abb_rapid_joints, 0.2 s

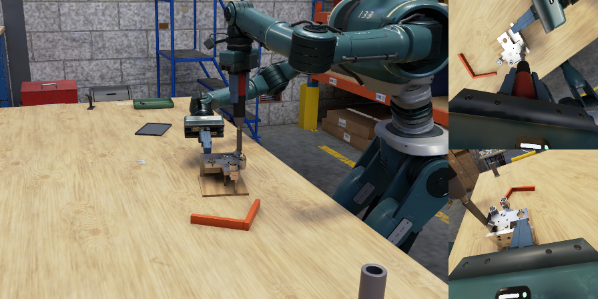R joints 51 14 -61 59 117 -57 97, 528 68 844, -6 93 -37, 100 6 0, 0. L joints 88 29 -79 99 -89 101 28, 446 91 990, -1 1 -100, -68 -74 0, 31. Torso joints 373. Base. Camera 585 1378 1267, -7 -95 -31, -100 7 1
T_ROB_R: MoveAbsJ [51.1,14.4,-60.6,58.8,117.4,-57.2,96.8], vmax, fine, tool0;
T_ROB_R: g_MoveTo 0.0;
T_ROB_L: MoveAbsJ [88.0,28.7,-78.6,99.0,-89.4,101.2,27.7], vmax, fine, tool0;
T_ROB_L: g_MoveTo 31.0;
Set_torso [373.2];
Set_base [0.0,0.0,0.0];

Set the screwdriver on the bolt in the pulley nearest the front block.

T_ROB_R: MoveAbsJ [51.2,14.3,-60.9,58.4,117.2,-57.3,96.9], vmax, fine, tool0;
T_ROB_L: MoveAbsJ [87.9,29.0,-78.7,99.7,-89.7,100.8,27.9], vmax, fine, tool0;
T_ROB_L: g_MoveTo 0.2;
